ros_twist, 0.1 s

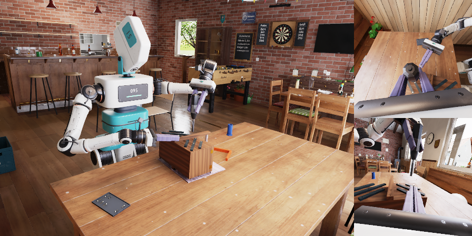R 507 33 987, 42 90 -11, 91 -42 0, 2. L 537 113 1133, 14 -56 -82, -97 -26 1, 34. Base. Camera 1385 -744 1457, -72 63 -30, 65 76 4

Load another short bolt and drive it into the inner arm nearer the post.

right_twist: {linear: {x: 0.000, y: 0.000, z: 0.000}, angular: {x: 0.00, y: 0.00, z: 0.00}}
right_gripper: {position: 0.000}
left_twist: {linear: {x: -0.042, y: -0.147, z: 0.030}, angular: {x: 0.00, y: 0.00, z: 0.00}}
left_gripper: {position: 0.024}
cmd_vel: {linear: {x: 0.000, y: 0.000}, angular: {z: 0.00}}
